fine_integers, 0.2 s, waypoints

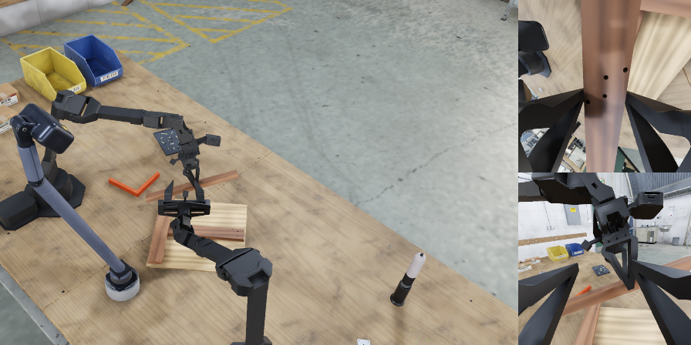R 264 14 257, 67 74 1, 74 -67 -1, 62. L 330 30 208, -9 -51 -86, 61 65 -45, 43. Camera -453 -778 1339, 59 43 -69, 66 -74 10
26363,1411,25723,-17167,-7515,-17207,6168,32999,3004,20850,9896,27666,-8070,4321

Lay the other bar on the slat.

25008,1045,26743,-16010,-11433,-18792,6168,31147,3444,19945,8619,29290,-9826,3349
